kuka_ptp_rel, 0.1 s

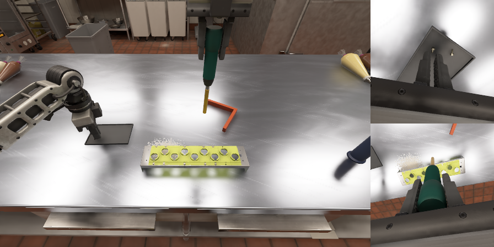R joints 112 16 -88 72 -73 103 -122, 486 -57 307, 2 1 -100, 0 -100 -1, 34. L joints 50 43 -45 84 -120 100 139, 497 306 28, 0 0 -100, 92 39 0, 8. Torso joints 336. Base. Head 0 45. Camera 122 0 452, 71 0 -71, 0 -100 0

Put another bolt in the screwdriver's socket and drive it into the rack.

R: GRIP(24.6)
L: PTP_REL {A1 -0.20, A2 0.03, A3 -0.04, A4 0.02, A5 -0.06, A6 -0.22, A7 0.00}
L: GRIP(8.9)
